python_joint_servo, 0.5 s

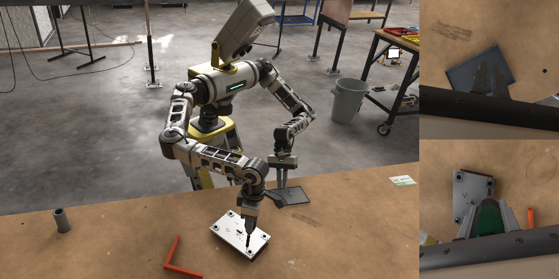R joints 84 48 -78 68 84 -93 -13, 547 -351 168, 3 2 -100, 53 -85 0, 35. L joints 52 18 -72 104 38 -79 6, 443 -40 69, 39 -30 -87, -89 -38 -26, 10. Torso joints 379. Base. Camera 944 -883 925, -62 55 -57, 65 76 2
right.servo_j([1.457, 0.835, -1.359, 1.184, 1.458, -1.631, -0.219])
right.gripper.move(0.035)
left.servo_j([0.916, 0.312, -1.259, 1.821, 0.659, -1.380, 0.113])
left.gripper.move(0.010)
torso.move(0.379)
base.move(0.000, 0.000, 0.000)

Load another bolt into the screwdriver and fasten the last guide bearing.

right.servo_j([1.459, 0.836, -1.358, 1.186, 1.458, -1.634, -0.218])
right.gripper.move(0.025)
left.servo_j([0.875, 0.208, -1.074, 1.656, 0.726, -1.664, 0.607])
